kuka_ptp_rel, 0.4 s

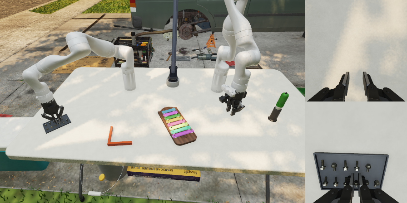R joints -19 62 56 84 -60 69 -48, 469 -708 30, 10 10 -99, -69 72 0, 8. L joints 23 26 29 120 -20 39 -95, 420 320 111, 0 0 -100, -91 -41 0, 30. Camera 1209 -29 790, -78 -9 -62, -9 100 -3

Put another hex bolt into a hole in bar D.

R: PTP_REL {A1 5.15, A2 -5.33, A3 0.45, A4 3.97, A5 5.24, A6 0.28, A7 11.43}
R: GRIP(5.3)
